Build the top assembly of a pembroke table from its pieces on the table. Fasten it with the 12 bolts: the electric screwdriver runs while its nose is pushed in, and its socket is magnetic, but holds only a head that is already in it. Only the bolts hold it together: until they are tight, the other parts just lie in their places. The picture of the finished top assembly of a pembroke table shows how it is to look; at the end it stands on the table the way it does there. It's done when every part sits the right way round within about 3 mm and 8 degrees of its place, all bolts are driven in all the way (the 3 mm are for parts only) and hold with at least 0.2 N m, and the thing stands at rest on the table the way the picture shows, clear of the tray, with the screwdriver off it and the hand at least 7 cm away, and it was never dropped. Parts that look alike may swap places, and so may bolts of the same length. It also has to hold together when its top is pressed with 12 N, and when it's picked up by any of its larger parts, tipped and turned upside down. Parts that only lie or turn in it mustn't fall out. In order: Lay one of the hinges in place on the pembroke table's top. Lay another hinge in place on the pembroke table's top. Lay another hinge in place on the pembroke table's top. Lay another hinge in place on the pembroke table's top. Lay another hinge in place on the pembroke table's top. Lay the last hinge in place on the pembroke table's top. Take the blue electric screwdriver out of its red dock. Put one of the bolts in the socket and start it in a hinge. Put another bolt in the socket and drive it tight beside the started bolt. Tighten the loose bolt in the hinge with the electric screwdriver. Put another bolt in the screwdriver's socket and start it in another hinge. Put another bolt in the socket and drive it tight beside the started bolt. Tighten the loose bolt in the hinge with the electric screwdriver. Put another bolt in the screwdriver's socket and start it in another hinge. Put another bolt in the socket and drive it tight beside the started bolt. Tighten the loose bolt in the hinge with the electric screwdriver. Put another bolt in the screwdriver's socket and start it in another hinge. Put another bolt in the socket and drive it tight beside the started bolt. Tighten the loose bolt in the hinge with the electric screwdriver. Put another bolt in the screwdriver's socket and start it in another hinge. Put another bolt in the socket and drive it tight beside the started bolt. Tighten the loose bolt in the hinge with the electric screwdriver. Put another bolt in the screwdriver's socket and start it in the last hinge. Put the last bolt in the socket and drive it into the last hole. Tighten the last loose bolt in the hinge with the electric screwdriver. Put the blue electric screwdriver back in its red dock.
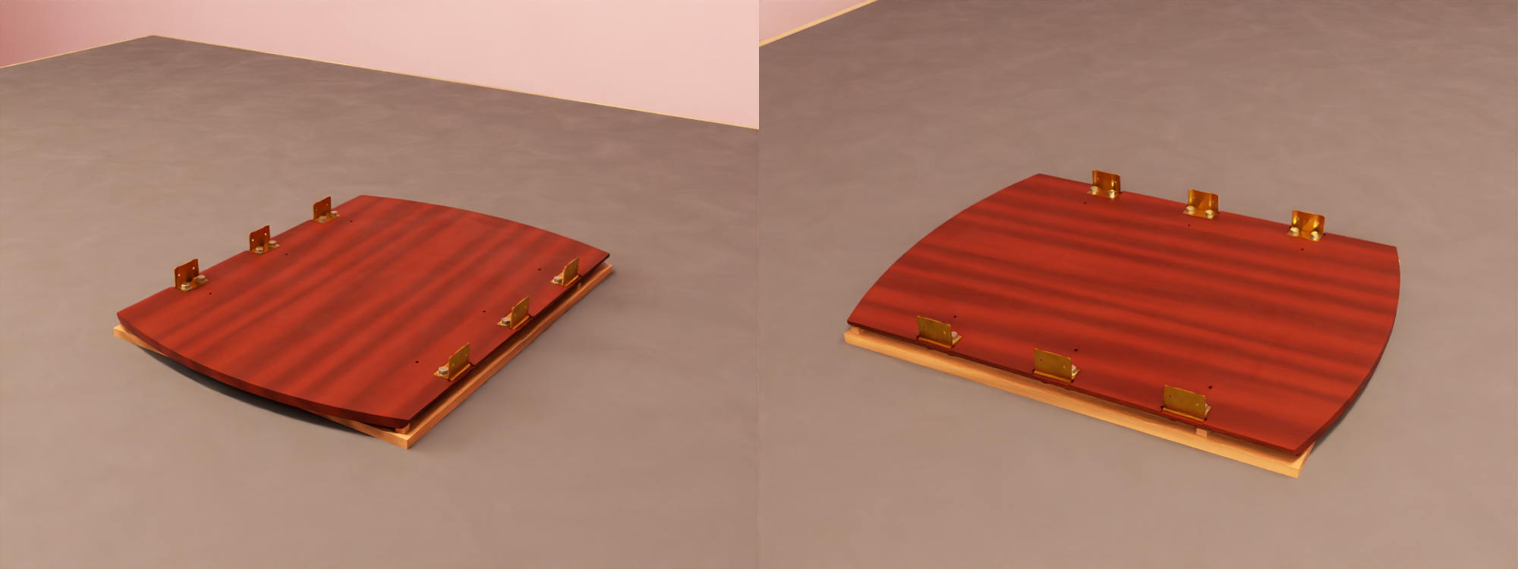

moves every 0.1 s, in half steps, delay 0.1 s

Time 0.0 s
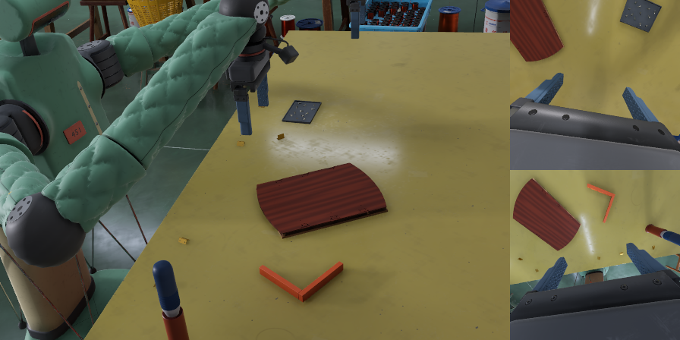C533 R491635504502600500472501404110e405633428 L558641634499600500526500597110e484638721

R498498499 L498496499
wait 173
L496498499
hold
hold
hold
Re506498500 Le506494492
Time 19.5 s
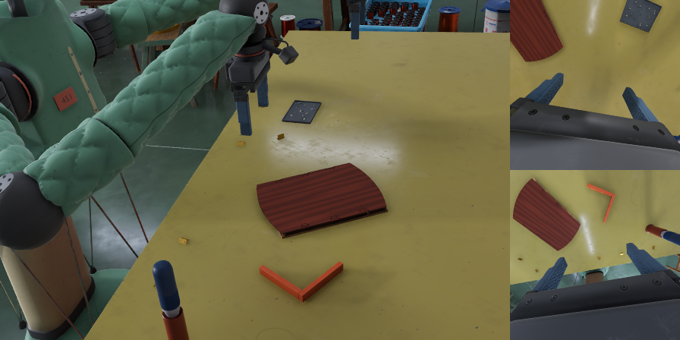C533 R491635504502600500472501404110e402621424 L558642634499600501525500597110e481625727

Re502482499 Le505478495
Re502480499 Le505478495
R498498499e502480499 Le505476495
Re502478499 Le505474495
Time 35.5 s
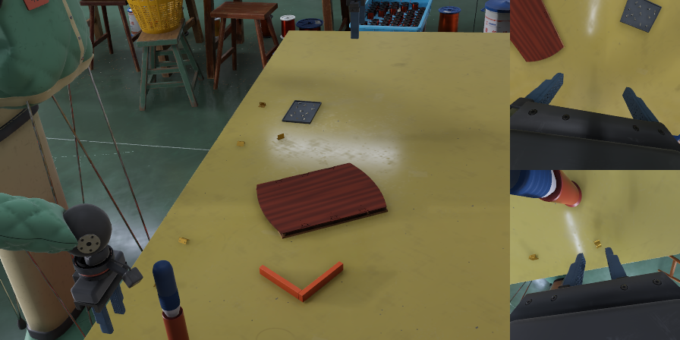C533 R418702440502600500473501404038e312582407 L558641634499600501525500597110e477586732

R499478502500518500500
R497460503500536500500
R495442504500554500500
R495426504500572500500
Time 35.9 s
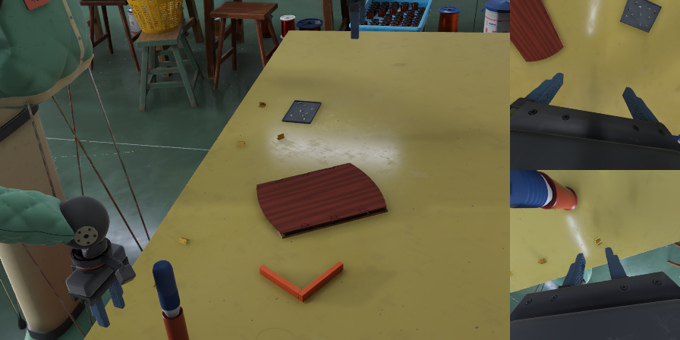C533 R418696440502600500455501411038e311581407 L558641634499600501525500597110e477586732

R495416505500588500500
R495416504498598501500
R497424505500600500500
R497432503500602500500
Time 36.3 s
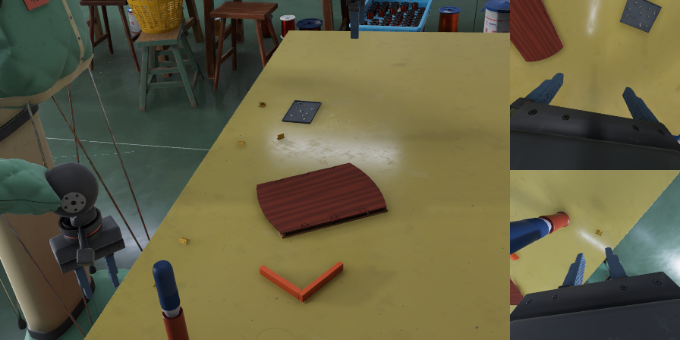C533 R417680440502600498410501456038e305575407 L558641634499600501525500597110e477586732

R495444504500602500500
R493456504500598500500
R495464505500600500500
R495476505500600500500
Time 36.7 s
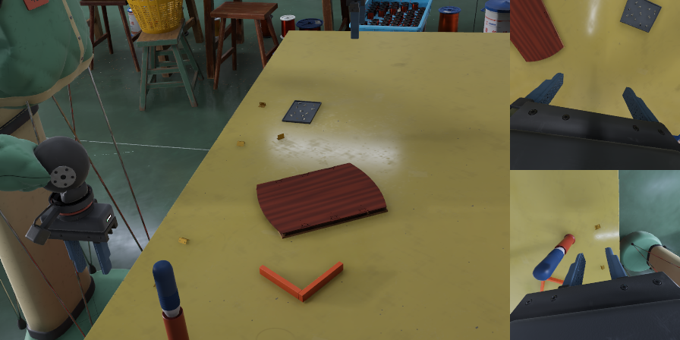C533 R415669441501600498404501529038e300571408 L558641634499600501525500597110e478586732

R497488505500600500500
R495498505500600500500
R495508505500600500500
R495516504500600500500
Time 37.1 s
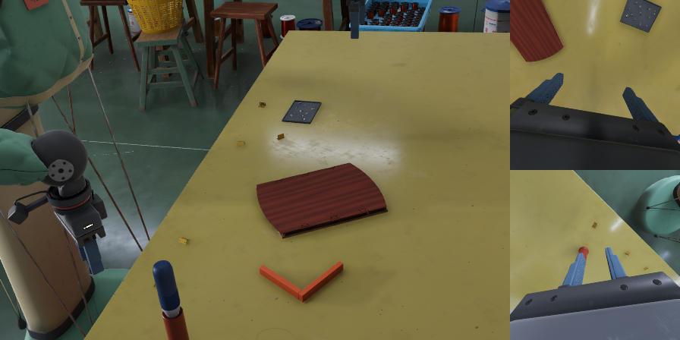C533 R414668442499600499449501586038e299570409 L558641634499600501525500597110e478586732

R495526504500598500500
R495538504500598500500
R495550505500602500500
R495560505500600500500
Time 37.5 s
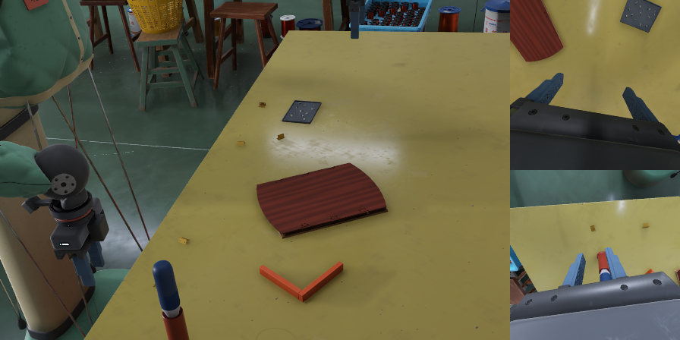C533 R413675443498600500520500598038e301571408 L558641634499600501525500597110e478586732

R495572505498602501500
R495580505498598501500
R496586507500596500500e546536494
R495594505499594498500
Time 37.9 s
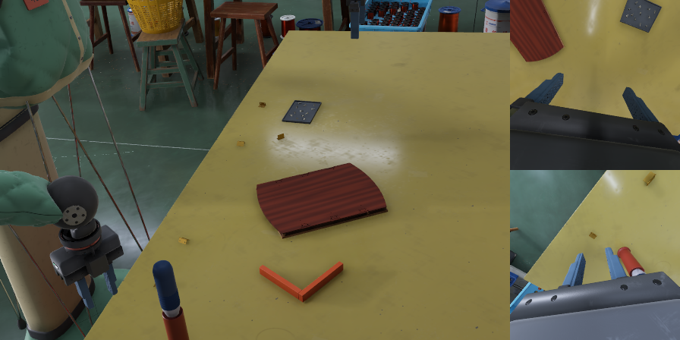C533 R413692445498600502581500559038e306577407 L558641634499600501525500597110e478586732

R497596503498588499500
R493594504498576501500e548546495
R497574503500556500500
R499556504499542498500
